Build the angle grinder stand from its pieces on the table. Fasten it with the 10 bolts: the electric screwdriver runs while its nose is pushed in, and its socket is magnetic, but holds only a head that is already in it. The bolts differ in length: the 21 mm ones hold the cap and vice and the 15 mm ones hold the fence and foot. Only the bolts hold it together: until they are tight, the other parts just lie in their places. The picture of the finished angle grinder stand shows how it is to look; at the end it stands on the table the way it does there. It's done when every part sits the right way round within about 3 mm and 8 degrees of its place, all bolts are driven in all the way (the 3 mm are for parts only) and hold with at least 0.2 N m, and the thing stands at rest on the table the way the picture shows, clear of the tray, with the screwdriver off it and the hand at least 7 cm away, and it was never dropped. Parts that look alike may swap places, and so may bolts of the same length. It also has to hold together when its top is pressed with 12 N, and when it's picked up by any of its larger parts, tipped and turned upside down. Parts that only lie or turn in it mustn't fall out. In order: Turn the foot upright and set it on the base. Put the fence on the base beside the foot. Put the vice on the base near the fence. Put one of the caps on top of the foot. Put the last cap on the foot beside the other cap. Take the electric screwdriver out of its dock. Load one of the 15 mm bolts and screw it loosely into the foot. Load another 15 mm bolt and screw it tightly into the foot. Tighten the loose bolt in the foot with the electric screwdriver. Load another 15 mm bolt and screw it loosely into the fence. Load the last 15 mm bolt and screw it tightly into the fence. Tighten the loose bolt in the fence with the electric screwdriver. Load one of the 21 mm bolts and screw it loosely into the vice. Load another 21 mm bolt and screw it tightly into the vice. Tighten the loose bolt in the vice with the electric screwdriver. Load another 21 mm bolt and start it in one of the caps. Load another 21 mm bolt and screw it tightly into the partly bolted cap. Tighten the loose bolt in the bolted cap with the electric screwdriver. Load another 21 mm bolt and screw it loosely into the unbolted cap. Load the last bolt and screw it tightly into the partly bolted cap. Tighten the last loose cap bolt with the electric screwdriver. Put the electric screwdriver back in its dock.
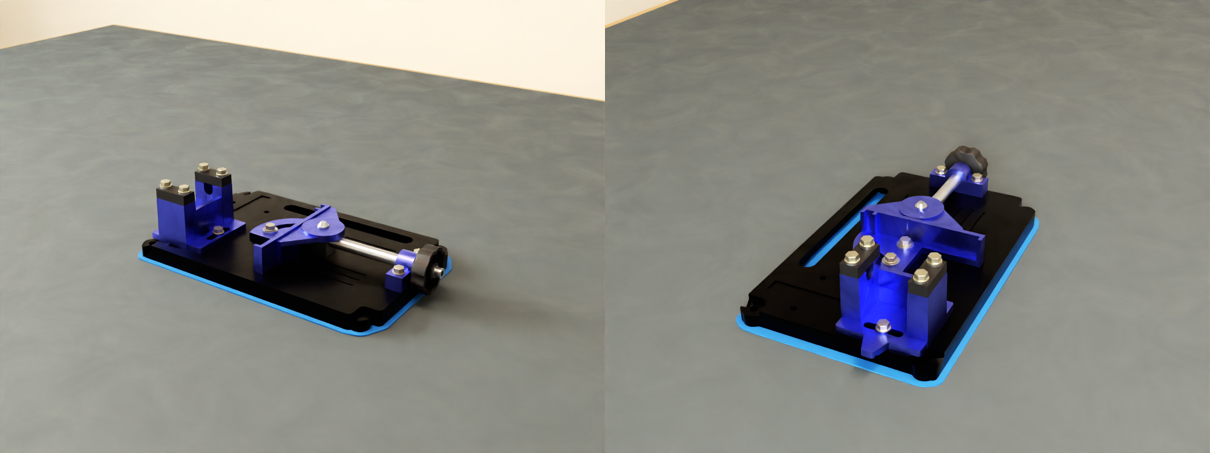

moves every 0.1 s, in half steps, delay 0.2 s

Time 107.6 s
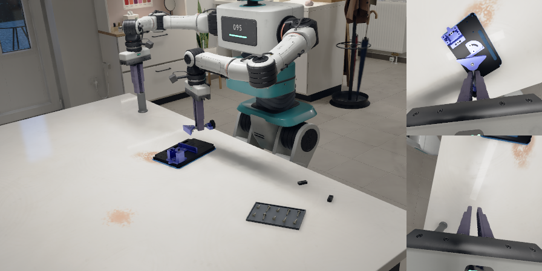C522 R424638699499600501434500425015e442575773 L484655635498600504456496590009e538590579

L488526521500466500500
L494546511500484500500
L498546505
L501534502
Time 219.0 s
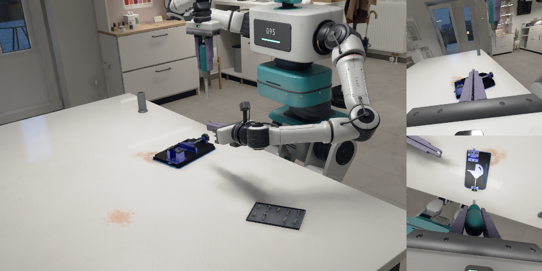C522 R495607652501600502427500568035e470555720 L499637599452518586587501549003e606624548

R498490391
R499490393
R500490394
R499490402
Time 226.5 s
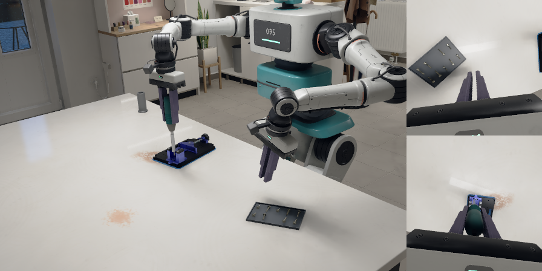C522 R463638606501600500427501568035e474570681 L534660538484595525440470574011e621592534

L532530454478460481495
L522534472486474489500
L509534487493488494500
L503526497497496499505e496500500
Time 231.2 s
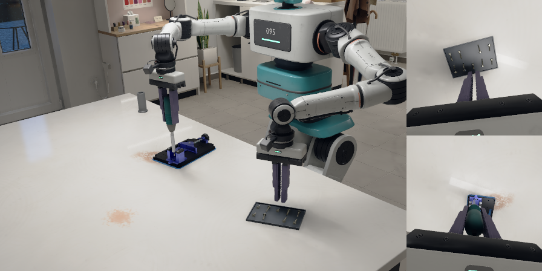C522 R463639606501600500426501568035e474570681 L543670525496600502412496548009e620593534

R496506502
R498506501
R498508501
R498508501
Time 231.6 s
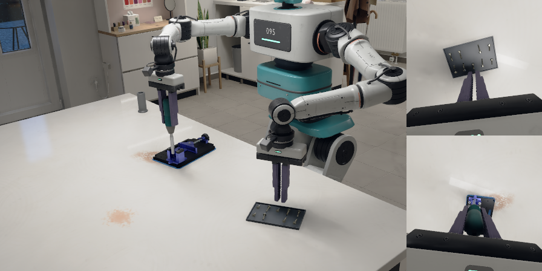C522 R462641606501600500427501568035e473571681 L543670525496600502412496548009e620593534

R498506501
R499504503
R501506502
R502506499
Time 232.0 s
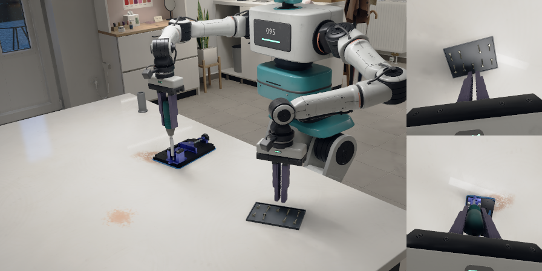C522 R462643606501600500427501568035e473572681 L543670525496600502412496548009e620593534

R502506499502500499500
hold
R500500500
hold
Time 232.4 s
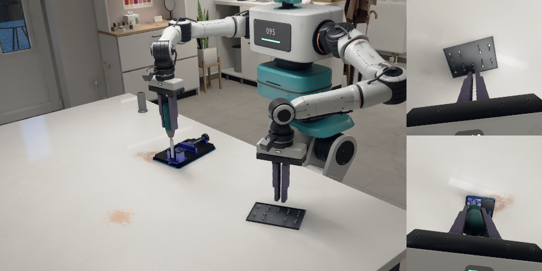C522 R462644606501600501427500568035e473573681 L543670525496600502412496548009e620593534

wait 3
R498496501
R497496503
R499498503
R500502500
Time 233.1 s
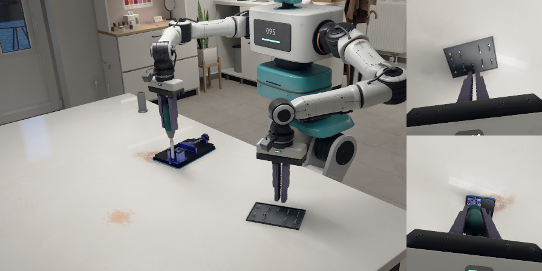C522 R462645606501600501427500568035e473573681 L543670525496600502412496548009e620593534

R500506500
R500506500
hold
hold
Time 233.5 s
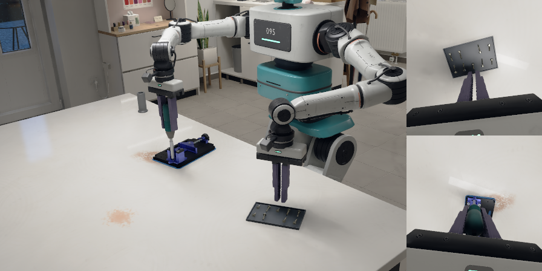C522 R462645607501600501427500568035e473573681 L543670525496600502412496548009e620593534

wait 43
R498502501 L499502498
R497500497 L497506495
L497508493
R501500497 L496508495500502500500
R504500498 L496508495
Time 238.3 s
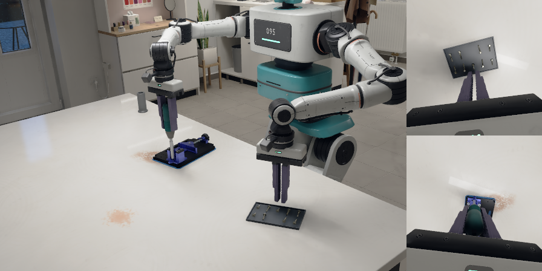C522 R461645607502600501427501568035e473573681 L543671524496600502412496548009e619593534

R503500501 L497508495
R502500504 L497506493
R500498504 L495506494
R499498503 L497506497500500500500
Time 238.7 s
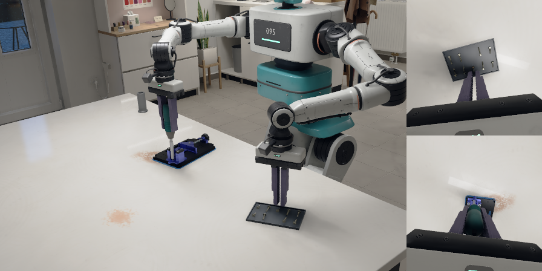C522 R462645606501600501427500568035e473573680 L542673523496600502413496549009e618594534

R496498502 L501508497
R497498499 L502510499
L500510500
R499498498 L500510500
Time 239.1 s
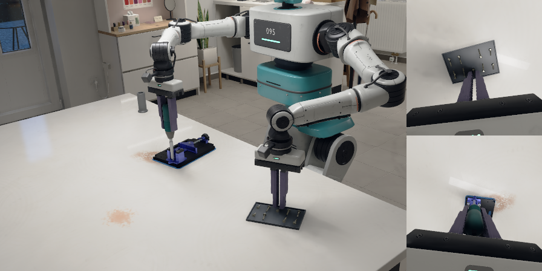C522 R461645607502600500427501568035e473573681 L541674522497600502413496549009e617595534

R500498500 L500510500
R501498502
R501498502
R501498502501500502500
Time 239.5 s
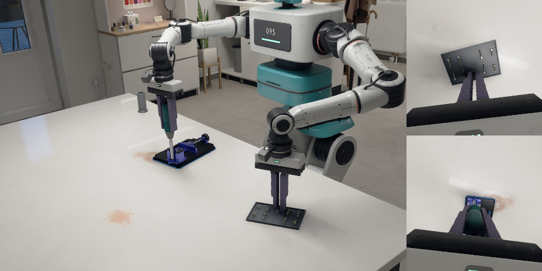C522 R461645606502600501427501568035e473573681 L541676522497600502413496549009e617595534

R500498500
hold
L500502500500500500491
hold
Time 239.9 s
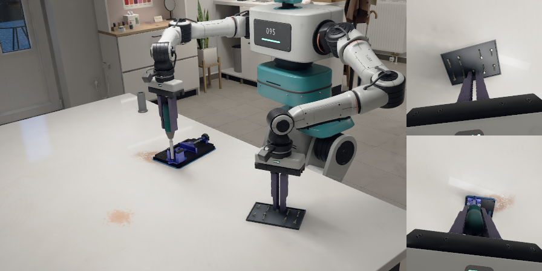C522 R462645607501600501427500568035e473573681 L541676522496600502413496549009e617595534

hold
hold
L500498500
R500500500 L501482502
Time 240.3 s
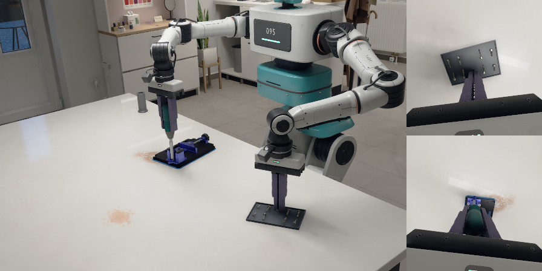C522 R462645607501600501427500568035e473573681 L541676522496600502413496549003e617595534

R500504500 L494466507503506503500
R501506502 L483458525510520508500
R499510503 L471462547517536514500
R499512503 L459468565525550521500
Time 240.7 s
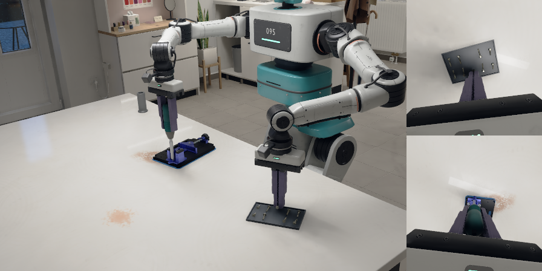C522 R462645606501600501427500568035e473573681 L541673523496600503414495550003e617594534

L450470578529558530500
R498510501 L448472583528560538500
L446470582526560541500
R498510501 L446470582523560545500
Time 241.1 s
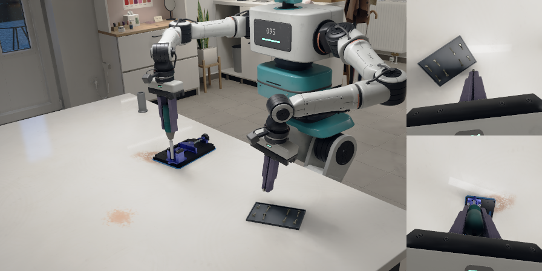C522 R462646607501600501427500568035e473574681 L532665537485596524439472574003e618594534

L445468581521558550500
R499510503 L447466582518554553500
R499506503 L448466579515550557500
R499492503 L448466579514546560500
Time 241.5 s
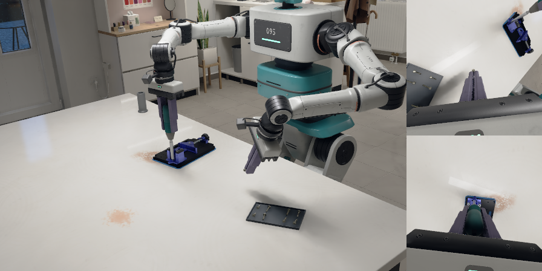C522 R462646606501600501427500568035e473574681 L521657556471582550490446584003e617597535

R499474503 L448466579511542563500
R499452503 L448464579509540566500
R504430500 L453462579508536569500
R518426496 L454464576506530570500
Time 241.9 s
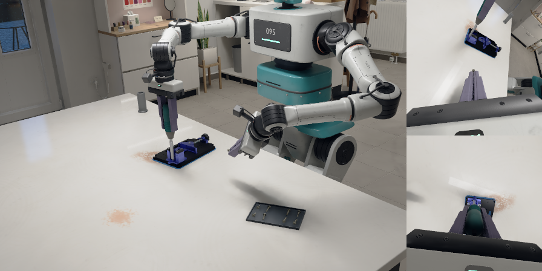C522 R462645607501600501426500568035e473573681 L511649574461560569544446572003e615605537

R532426492 L458466570505524568500
R550430490 L464470561505516559500
R567436489 L472476548503510549500
R572438489 L479482536502508537500
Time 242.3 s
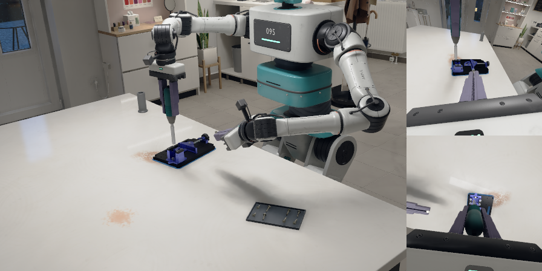C522 R465629606501600501427500568035e474565681 L503641591454534582580476555003e610617543

R573438486 L485486525500506524500
R569440488 L492494512501502511500
R566446490
R555454490
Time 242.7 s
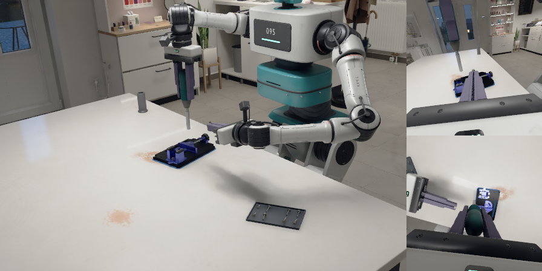C522 R480616603500600501427500568035e477558678 L499637599452519586587499549003e606625548

R542462491 L502500499498500501500
R531472495
R521480497 L500500500500500500500
hold
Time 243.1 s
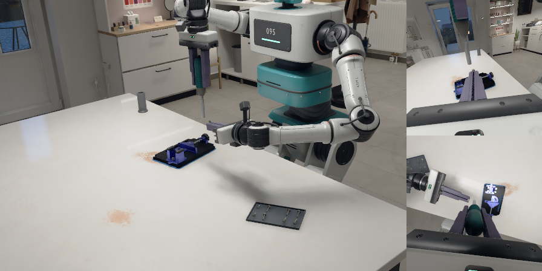C522 R492606601501600501426500568035e481552674 L498637599452518586587501549003e607625549

hold
R500498500
hold
hold
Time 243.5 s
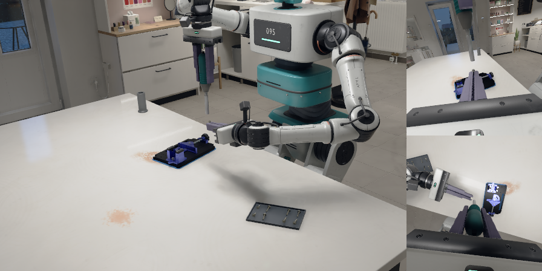C522 R495603601501600501427500568035e482551673 L498637599452518586587501549003e607625549

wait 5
R502500499
R507506490
R509512482
R506516484
R503518492
R501514497
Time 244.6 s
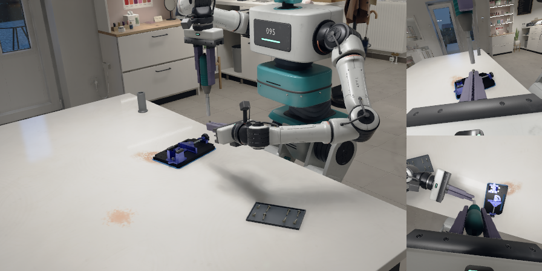C522 R496605599501600501427500568035e483551671 L498637599452518586587501549003e607625549

R500508500
R500504500
R500504500
L500498500
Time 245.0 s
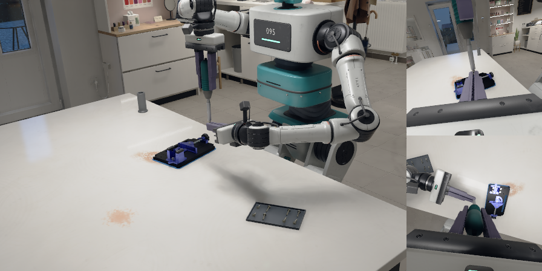C522 R496608598501600501427500568035e483553670 L498637599452518586587501549003e607625549

hold
hold
hold
hold
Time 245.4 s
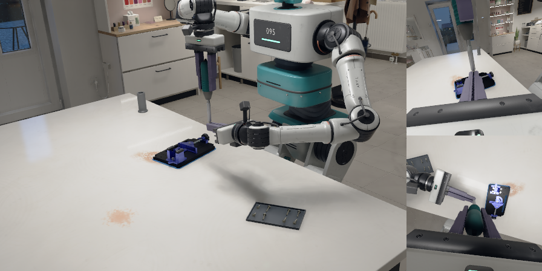C522 R496609598501600501427500568035e483553670 L498637599452519586587500549003e607625549

hold
R501500502
Re498494505
R500502504
R499504503
R500506500
R501510497
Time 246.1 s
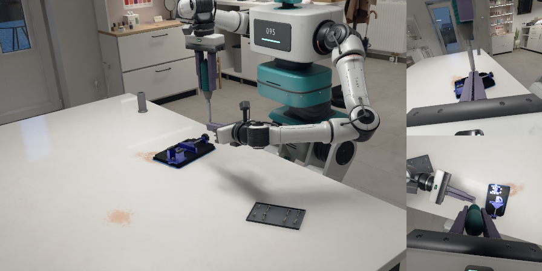C522 R496609598501600501427500568035e483553671 L498637599452519586587501549003e607625549

R502512499
R500512500
R500510500
R500504500
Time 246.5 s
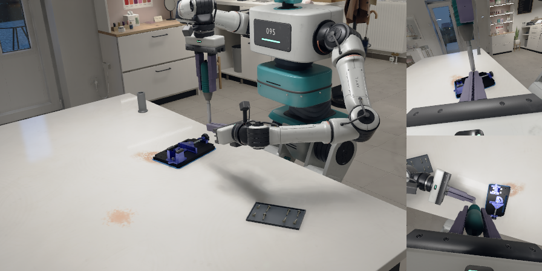C522 R496610598501600501427500568035e483553670 L498637599452519586587500549003e607625548

R500496500
R500494500
hold
R502500499
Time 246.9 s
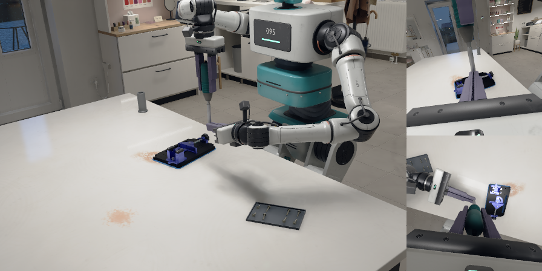C522 R496610598501600501426500568035e483553670 L498637599452519586587500549003e606625548

hold
hold
L500500500500500500515
L500500500500500500511
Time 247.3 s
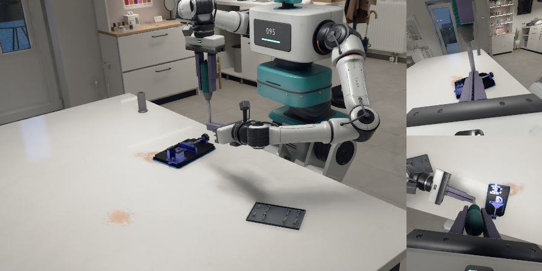C522 R496610598501600501427500568035e483553670 L498637599452518586587501549003e607625549

hold
hold
R500490500
R501474502
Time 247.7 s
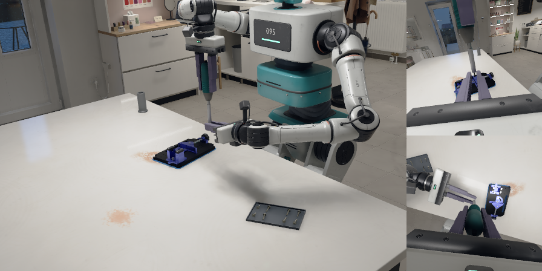C522 R497610598501600501427500568035e483553670 L498636599452518586587501549014e606625548

R490474507 L506502493
R470496516 L513502481
R448524526 L522504466500498496500
R434544535 L526508451501496482500
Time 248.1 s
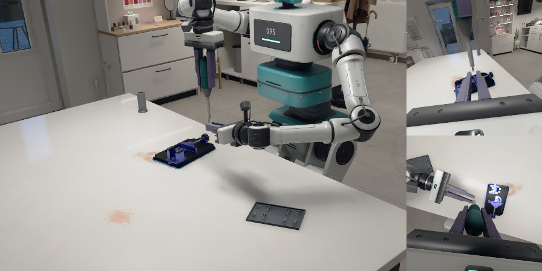C522 R495607599501600501426500568035e483552671 L499637598452518586587501549014e607625548

R432554538 L529514443498494463500
R430560539 L526522437498488444500
R432562538 L525530435498480433500
R435562536 L526532433496474429500
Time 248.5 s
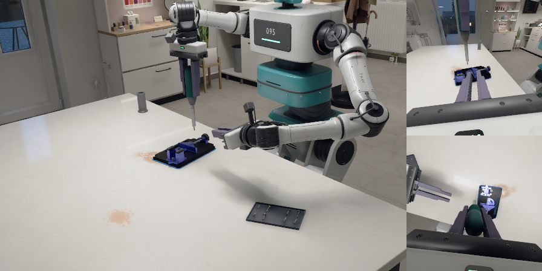C522 R481617606501600501426500568035e477557679 L504639587453528584584484553014e611620545

R450562530 L526530433494470430503
R473562517 L527530430493466433500
R490556507500500500500 L527528430492462435500
R498542501 L526528428489458439500
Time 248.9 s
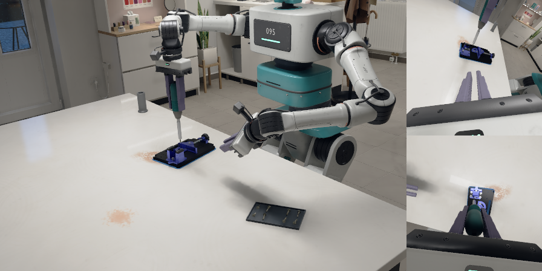C522 R468631613501600501427500568035e471565688 L508645572459555573552449568014e612608538

R500524500 L527528430488454441494
R502510499 L528526427487450442500
L530526427484448446493
L528526427482446451500
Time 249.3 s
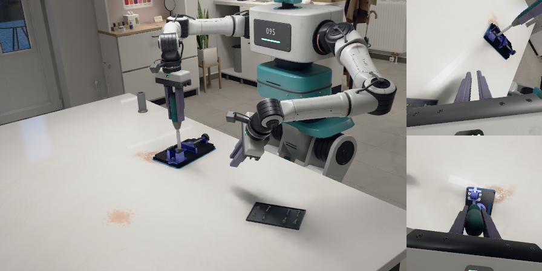C522 R468640614501600501427500568035e471570689 L513652556468577555501442581015e611600535

L528526427479444455500
L528524427476440458500
R500496500 L528522427474440463500
L529520429472440469500
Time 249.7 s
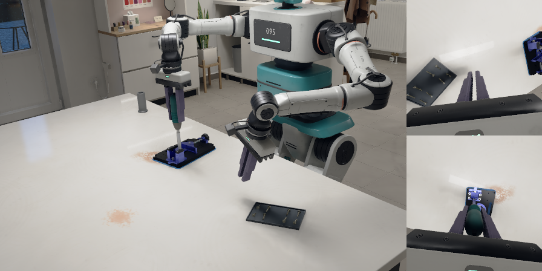C522 R468640614501600501427500568035e471570689 L518659539481593532448463577009e607596534

L526522437473446475500e481490498
L519528451478458481500
L512532468483472488500
L505532487
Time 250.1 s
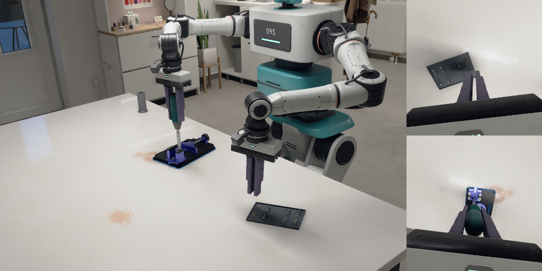C522 R468640614501600501427500568035e471570689 L524664524493599507415490552009e604593533

L501524497
L500512500500500500500
hold
hold
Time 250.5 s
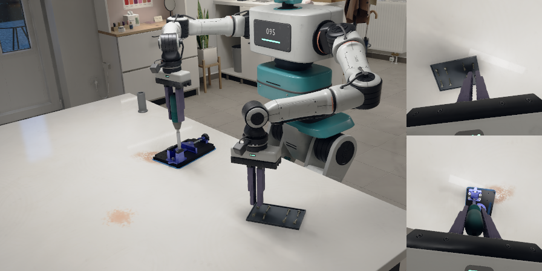C522 R468640614501600501427500568035e471570689 L525670521497600502411496545009e601595534

hold
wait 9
R500502500
R500508500
R500510500498500501500
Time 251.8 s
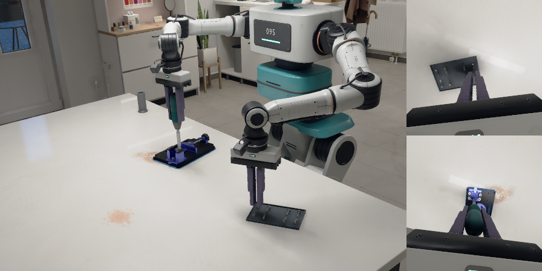C522 R468640614501600501427500568035e471570689 L525670521497600502411496545009e601595534

R502508499
R500506500e500496500
R500506500
R500504500
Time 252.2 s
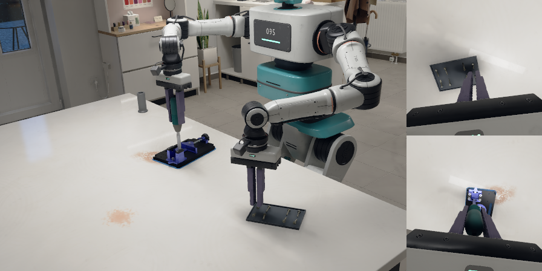C522 R468642613501600500427500568035e470571689 L525670521497600502411496545009e601595534

R500504500
R498504501
R498504501
R500506500
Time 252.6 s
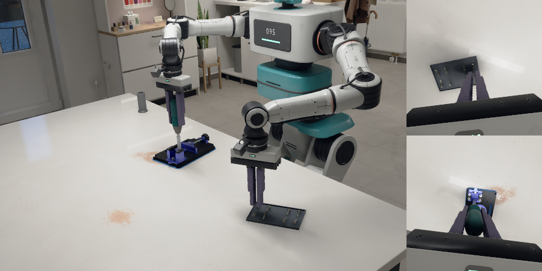C522 R468644613501600500427501568035e470571689 L525670521497600502411496545009e601595534

R500506500
R500506500
R500504500
R500498500
